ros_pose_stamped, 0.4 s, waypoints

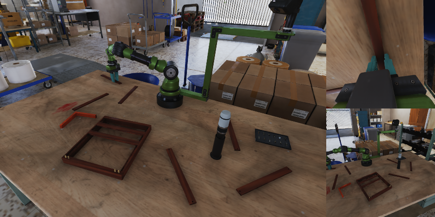R -45 -514 21, 0 0 -100, -98 18 0, 24. Camera 871 459 586, -72 -42 -54, -51 86 1
pose: {position: {x: -0.0446, y: -0.5139, z: 0.0205}, orientation: {x: 0.639, y: -0.769, z: -0.001, w: 0.002}}
gripper: {position: 0.0242}

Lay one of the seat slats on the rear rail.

pose: {position: {x: -0.0334, y: -0.5104, z: 0.0560}, orientation: {x: 0.665, y: -0.747, z: 0.000, w: 0.002}}
gripper: {position: 0.0212}
